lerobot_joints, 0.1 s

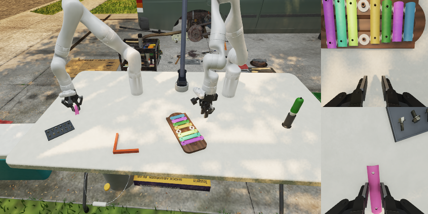R joints -52 41 9 110 -12 31 92, 290 -696 25, 0 0 -100, 40 -92 0, 24. L joints 52 29 26 122 -26 33 -121, 367 127 82, 2 -4 -100, -91 -41 0, 30. Camera 1209 -29 790, -78 -9 -62, -9 100 -3
{"right_j1.pos": -51.9, "right_j2.pos": 40.6, "right_j3.pos": 9.1, "right_j4.pos": 109.7, "right_j5.pos": -11.7, "right_j6.pos": 30.6, "right_j7.pos": 92.4, "right_grip.pos": 28, "left_j1.pos": 51.7, "left_j2.pos": 28.8, "left_j3.pos": 26.2, "left_j4.pos": 121.8, "left_j5.pos": -25.7, "left_j6.pos": 32.7, "left_j7.pos": -120.8, "left_grip.pos": 35}

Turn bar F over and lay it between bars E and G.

{"right_j1.pos": -46.0, "right_j2.pos": 38.8, "right_j3.pos": 11.1, "right_j4.pos": 115.0, "right_j5.pos": -15.1, "right_j6.pos": 27.5, "right_j7.pos": 83.1, "right_grip.pos": 28, "left_j1.pos": 51.6, "left_j2.pos": 28.8, "left_j3.pos": 26.2, "left_j4.pos": 121.8, "left_j5.pos": -25.8, "left_j6.pos": 32.7, "left_j7.pos": -120.8, "left_grip.pos": 35}
